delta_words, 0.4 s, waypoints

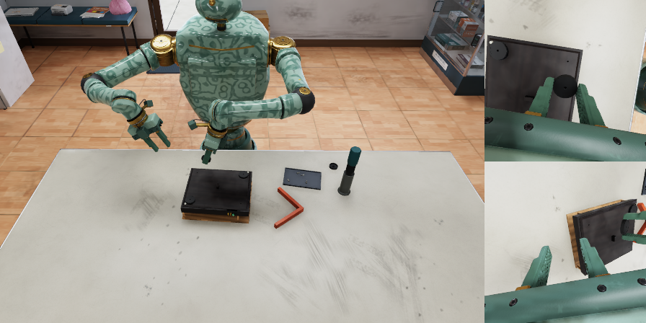R -296 812 967, 45 89 -1, 89 -45 -2, 43. L -129 838 934, -31 95 2, 15 3 99, 35. Base. Camera 991, 0 68 74, 100 0 0

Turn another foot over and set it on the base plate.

R left 64 down 27 away 11 tipleft 24 close 3 L left 15 down 44 tipnear 1 cw 2 tipright 18 close 7
